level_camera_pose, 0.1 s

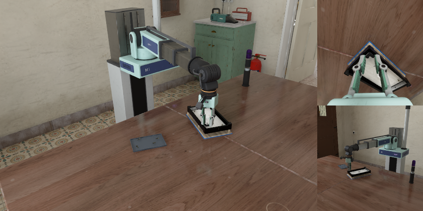R 189 585 995, 0 100 0, -87 0 50, 25. Base. Camera 658, -2 44 90, 100 5 0
R547646499500600500413500550025 B500500500

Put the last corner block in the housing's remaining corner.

R547648499500600500414500551000
